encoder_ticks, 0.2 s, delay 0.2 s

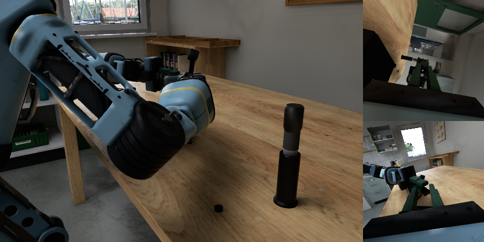R joints 56 37 -51 103 -54 26 -78, 500 -18 187, 28 96 0, 96 -28 0, 30. L joints 69 40 -70 103 -21 14 -15, 507 4 185, 33 -95 0, 0 0 100, 16. Torso joints 432. Base. Camera 50 -855 356, 46 83 -31, 87 -49 -2
2680,2464,1468,3222,1431,2347,1165,30,2828,2504,1254,3220,1810,2204,1883,16,432,0,0,2048

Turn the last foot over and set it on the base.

2674,2469,1475,3223,1436,2353,1160,30,2837,2510,1248,3219,1808,2209,1885,0,432,0,0,2048
